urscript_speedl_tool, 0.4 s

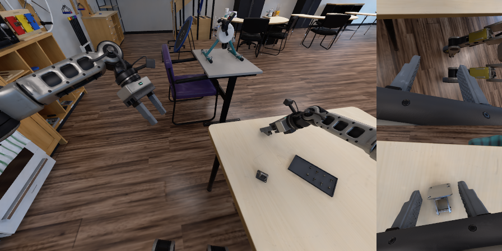R 401 486 473, -28 81 52, 88 0 48, 60. L -100 288 335, 56 77 -32, -25 -21 -95, 61. Base. Head 5 45. Camera 518, 0 71 71, 100 0 0

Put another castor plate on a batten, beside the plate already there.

speedl(in_tool([-0.001, -0.002, 0.024, 0.01, 0.00, 0.00]), a=5) # right
rq_move(210) # right
speedl(in_tool([0.000, 0.000, 0.000, 0.00, 0.00, 0.00]), a=5) # left
rq_move(114) # left
set_base([0.000, 0.000, 0.000])
set_head([0.00, 0.00])
